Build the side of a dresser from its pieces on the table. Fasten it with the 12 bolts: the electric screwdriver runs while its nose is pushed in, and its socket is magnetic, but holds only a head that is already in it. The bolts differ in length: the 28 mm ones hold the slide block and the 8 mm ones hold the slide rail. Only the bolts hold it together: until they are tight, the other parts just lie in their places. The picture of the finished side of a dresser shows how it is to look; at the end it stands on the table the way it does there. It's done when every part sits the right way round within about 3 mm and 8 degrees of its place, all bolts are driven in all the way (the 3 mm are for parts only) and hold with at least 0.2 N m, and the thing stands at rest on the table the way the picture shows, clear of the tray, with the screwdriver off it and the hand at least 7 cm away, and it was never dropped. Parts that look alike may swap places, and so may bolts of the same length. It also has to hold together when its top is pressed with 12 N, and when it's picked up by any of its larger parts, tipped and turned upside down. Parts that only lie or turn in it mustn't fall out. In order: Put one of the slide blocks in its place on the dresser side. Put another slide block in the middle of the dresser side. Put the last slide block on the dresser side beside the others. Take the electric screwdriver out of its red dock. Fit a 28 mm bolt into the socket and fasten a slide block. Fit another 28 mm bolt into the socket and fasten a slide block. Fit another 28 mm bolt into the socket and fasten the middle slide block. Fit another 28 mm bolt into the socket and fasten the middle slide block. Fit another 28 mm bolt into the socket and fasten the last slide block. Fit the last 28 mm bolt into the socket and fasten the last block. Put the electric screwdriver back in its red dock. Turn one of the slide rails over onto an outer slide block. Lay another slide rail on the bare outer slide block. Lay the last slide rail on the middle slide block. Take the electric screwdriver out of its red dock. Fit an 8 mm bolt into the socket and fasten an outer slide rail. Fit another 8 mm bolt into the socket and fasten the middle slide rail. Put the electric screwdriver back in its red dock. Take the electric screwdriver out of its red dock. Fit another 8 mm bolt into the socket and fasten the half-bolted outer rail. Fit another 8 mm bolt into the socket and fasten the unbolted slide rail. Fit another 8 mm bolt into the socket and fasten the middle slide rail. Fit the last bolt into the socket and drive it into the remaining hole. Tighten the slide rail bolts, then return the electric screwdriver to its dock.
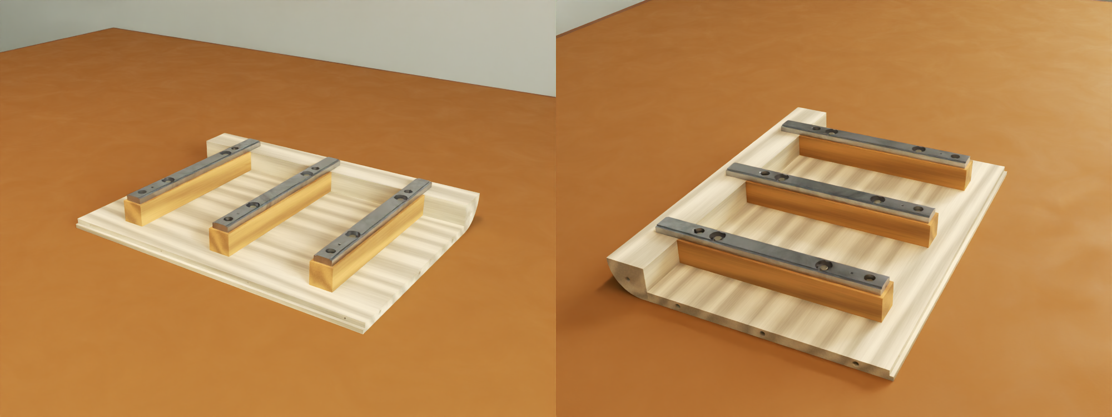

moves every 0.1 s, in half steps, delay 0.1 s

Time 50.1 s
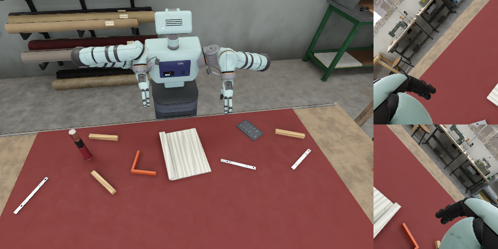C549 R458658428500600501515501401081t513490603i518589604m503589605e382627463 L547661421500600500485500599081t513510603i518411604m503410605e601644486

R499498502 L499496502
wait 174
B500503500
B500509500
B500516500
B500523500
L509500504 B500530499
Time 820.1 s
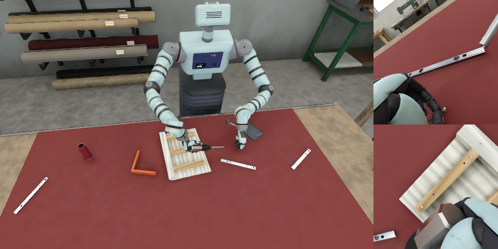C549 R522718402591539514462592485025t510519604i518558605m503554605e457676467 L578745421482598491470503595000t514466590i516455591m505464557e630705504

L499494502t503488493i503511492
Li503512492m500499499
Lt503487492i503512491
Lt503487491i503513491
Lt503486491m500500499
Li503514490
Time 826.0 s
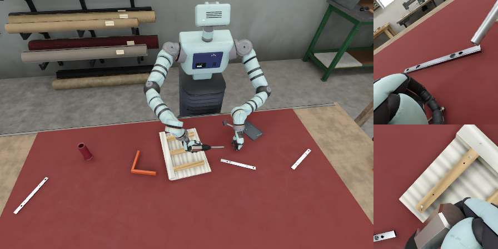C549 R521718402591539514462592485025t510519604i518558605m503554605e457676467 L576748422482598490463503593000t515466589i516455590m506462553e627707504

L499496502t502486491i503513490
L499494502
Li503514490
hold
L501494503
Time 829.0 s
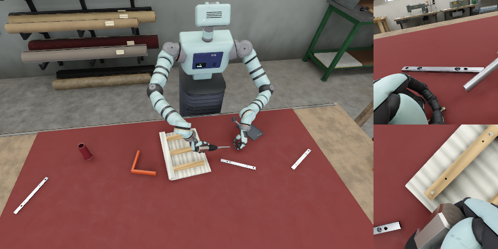C549 R532725406591539515463592485025t511519604i518558605m503554605e461680467 L576746422447583479464500593000t515466589i517456591m506462553e635711514

Lt502490494
hold
R499494502
hold
hold
hold
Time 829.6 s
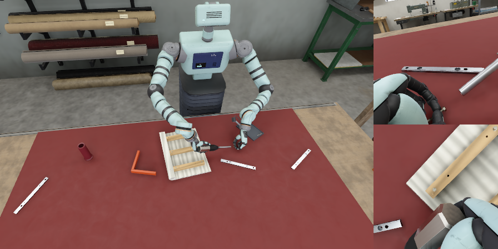C549 R533725406591538515464592486025t511519604i518558605m503554605e462680467 L576746422447582479464500593000t515466589i517456591m506462553e635711514

hold
hold
hold
Lt503490494
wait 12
R500496504
R502498505
R506500507
R512502508
R514504508m500495498
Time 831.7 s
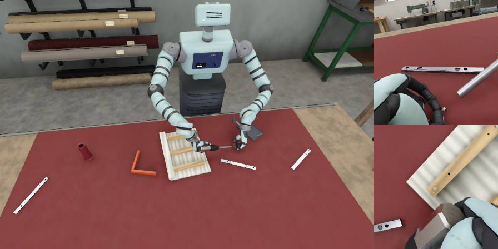C549 R534726407591538515464592486025t511519604i518558605m503554605e462681467 L576746422447582479464500593000t515466589i517456591m506462553e635711514

R511504509
R508504510
R505502509
R502498505m501495498 L499496502
hold
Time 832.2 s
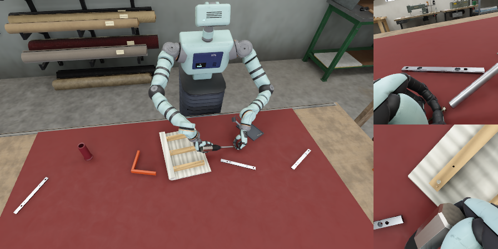C549 R537728408591538515464592486025t510519604i518558605m503554605e463682467 L576746422447582479464500593000t515466589i517456591m506462553e635711514

hold
hold
hold
Lt503489494
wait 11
Lt504489494
hold
hold
hold
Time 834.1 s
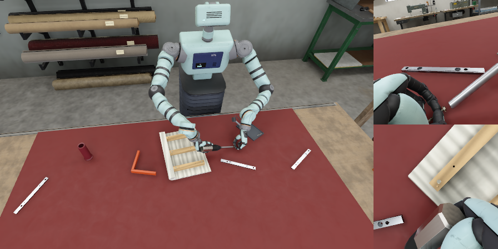C549 R537728408591538515464592486025t510519604i518558605m503554605e463682467 L576746422447582479464500593000t516466590i517456591m506462553e635711514

hold
hold
R501496503
R503496503
R505496502
R507496503
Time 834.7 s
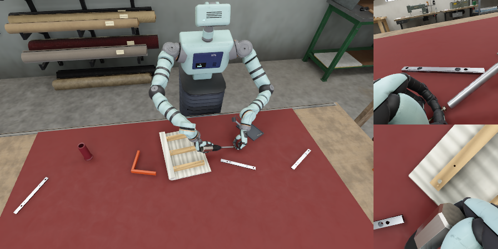C549 R537728408591538515464592486025t510519604i518558605m503554605e463682467 L576746422447582479464500593000t516466590i517456591m506462553e635711514

R506498505
R506498507
R504498506
R506498505
R508498506t503519495
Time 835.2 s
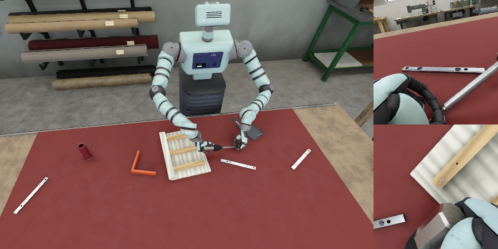C549 R539729408591538515464592486025t511519604i518558605m503554605e464682467 L576746422447582479464500593000t516466590i517456591m506462553e635711514

R508498506
R508500506
R510500507
R512500508
R512498508 L497496503
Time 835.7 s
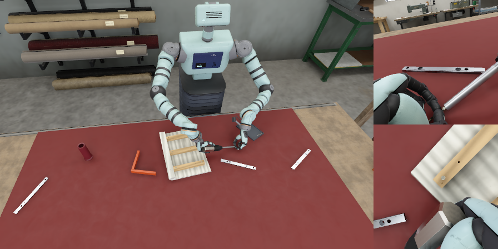C549 R540729409591538515464592486025t511519604i518558605m503554605e465683467 L576746422447582479464500593000t516466590i517455591m506462553e635711514

R509498509
R509498509
R510498507
R512498508
hold
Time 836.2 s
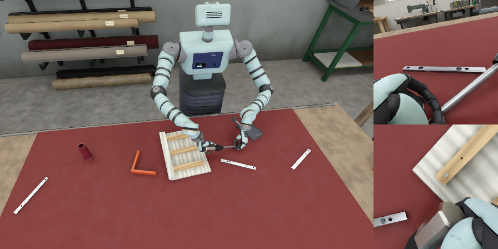C549 R541730409591538515464592486025t511519604i519558605m503554605e465683467 L577746422447582479463500593000t515466590i517456591m506462553e635711514

R509498509 Lt504489493
R507498508
hold
Li501509494
R504496506
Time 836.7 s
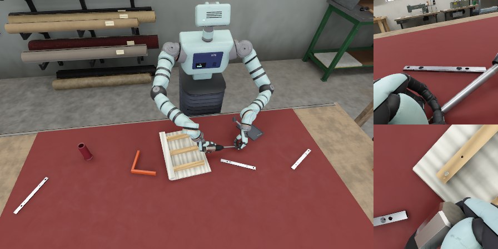C549 R541730409591538515463592486025t511519604i519558605m503554605e465683467 L577746422447582479464500593000t515466590i517456591m506462553e635711514

R500496504
R497496503
R498494504
R498494504
R501494503
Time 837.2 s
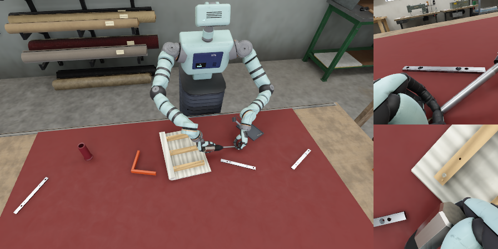C549 R540730409591538515464592486025t511519604i519558605m503554605e465683467 L576746422447582479464500593000t515466590i516455591m506462553e635711514

Ri499483494
hold
hold
hold
L496498500t504491494i502508495
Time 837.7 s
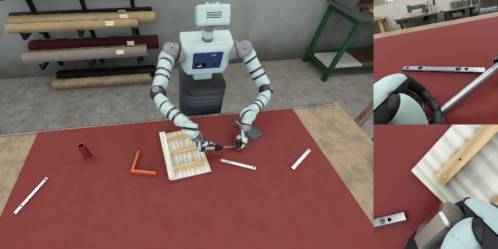C549 R540729409591538515464592486024t511519604i519558605m503554605e465683467 L576746422447582479464500593000t515466590i516455591m506462553e635711514

Lt502496498i501503498
Rt504519495 Lt500501500i500499500
hold
Lt500502500i500498500
Lt500503500i499497500
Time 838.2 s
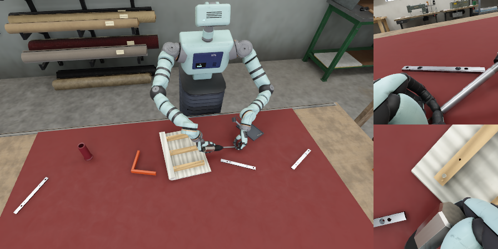C549 R540730409591538515464592486025t511519604i519558605m503554605e465683467 L576746422447582479464500593000t514466589i516455590m506462553e635711514

Lt500504500i499496500
Li499496501
Li500497501
hold
hold
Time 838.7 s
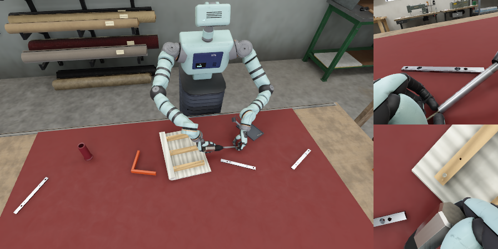C549 R540730409591538515464592486025t511519604i519558605m503554605e465683467 L576746422447582479464500593002t514470589i515450591m506462553e635711514

hold
Li500501500
hold
R497494503
R493492501
R487490499
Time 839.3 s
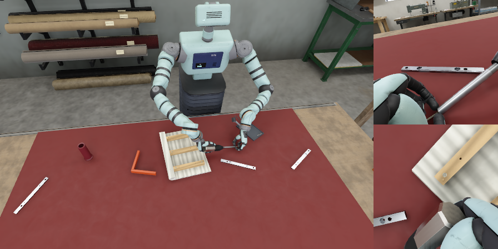C549 R540730409591538515464592486025t511519604i519558605m503554605e465683467 L576746422447582479464500593002t514471589i516450591m506462553e635711514

R480488495t502519495 Lm500501503
R476486494 Lt500501501i499499500m500500505
R477486492 Lm500500505
R479486493t503519495 Lm500500505
R486488498 Lm500501504
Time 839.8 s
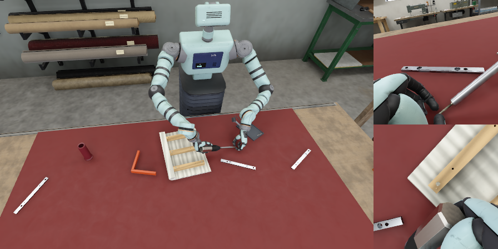C549 R535728407591538515464592486025t511519604i519558605m503554605e463682467 L576746422447582479464500593002t514471590i515450591m506463557e635711514

R491490500
R495494502
Lm499500501
hold
R499494502
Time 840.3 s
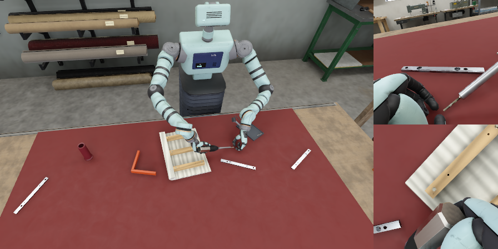C549 R533727406591538515464592486025t511519604i519558605m503554605e462681467 L576746422447582479464500593003t514472590i515449591m505464562e635711514

hold
hold
hold
hold
Rt504519495
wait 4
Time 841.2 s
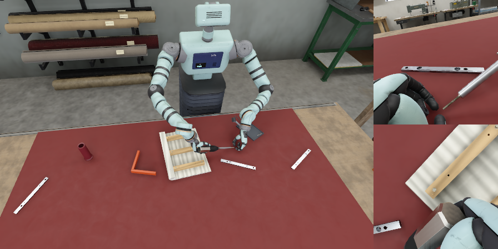C549 R533727406591538515464592486025t512519604i519558605m503554605e462681467 L576746422447582479464500593003t514472590i515449591m505464562e635711514

hold
Rt503519495
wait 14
Rt502519495
hold
hold
Rt503519495
